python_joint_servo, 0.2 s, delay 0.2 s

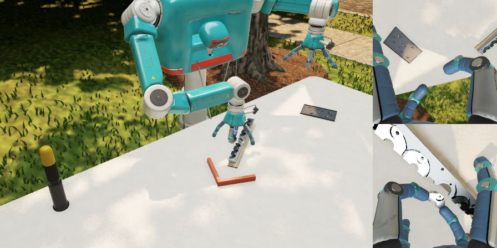R joints 41 23 -64 102 46 -95 135, 340 -75 32, 1 0 -100, 53 -85 0, 25, tips 0 -20 111, 76 0 122, 0 19 112, -75 0 122. L joints 58 66 -47 123 -92 100 6, 378 270 263, 1 0 -100, 48 -88 0, 37, tips 0 25 111, 95 0 110, 0 -25 111, -96 0 109. Torso joints 495. Base. Camera 1056 -825 734, -68 50 -53, 59 81 0
right.servo_j([0.722, 0.394, -1.121, 1.784, 0.802, -1.659, 2.350])
right.gripper.move(0.025)
right.move_thumb(0.000, -0.020, 0.111)
right.move_index(0.076, 0.000, 0.122)
right.move_middle(0.000, 0.019, 0.112)
right.move_ring(-0.075, 0.000, 0.122)
left.servo_j([1.020, 1.153, -0.822, 2.154, -1.602, 1.742, 0.097])
left.gripper.move(0.037)
left.move_thumb(0.000, 0.025, 0.111)
left.move_index(0.095, 0.000, 0.110)
left.move_middle(0.000, -0.025, 0.111)
left.move_ring(-0.096, 0.000, 0.109)
torso.move(0.495)
base.move(0.000, 0.000, 0.000)

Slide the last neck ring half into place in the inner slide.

right.servo_j([0.737, 0.379, -1.113, 1.752, 0.809, -1.657, 2.336])
right.gripper.move(0.011)
right.move_thumb(0.000, -0.015, 0.108)
right.move_index(0.076, 0.000, 0.121)
right.move_middle(0.000, 0.010, 0.107)
right.move_ring(-0.076, 0.000, 0.122)
left.move_index(0.096, 0.000, 0.109)
left.move_ring(-0.096, 0.000, 0.108)
